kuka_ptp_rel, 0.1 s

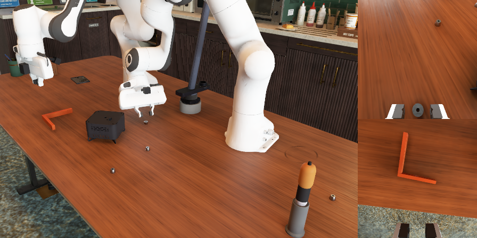R joints 7 7 2 133 0 40 1, 571 -279 952, 0 0 -100, -14 99 0, 20. L joints 45 32 27 126 -40 70 -7, 246 -15 811, 23 63 -74, 94 -34 0, 32. Camera 975 980 1368, -61 -66 -43, -74 67 1

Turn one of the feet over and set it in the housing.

L: PTP_REL {A1 0.13, A2 0.66, A3 -0.27, A4 -0.19, A5 -0.39, A6 -0.33, A7 0.30}
